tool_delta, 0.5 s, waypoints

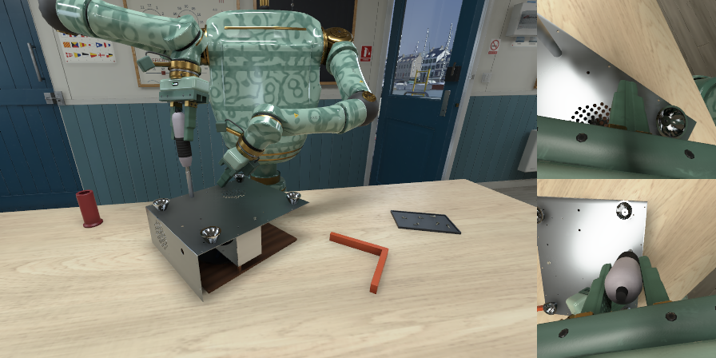R -198 105 571, -9 97 -23, -86 4 51, 31. L -127 244 633, -59 77 26, 41 1 91, 0. Base. Camera 364, 0 35 94, 100 1 0

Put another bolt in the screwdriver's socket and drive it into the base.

R500500500500500500490 L497501504500499500500
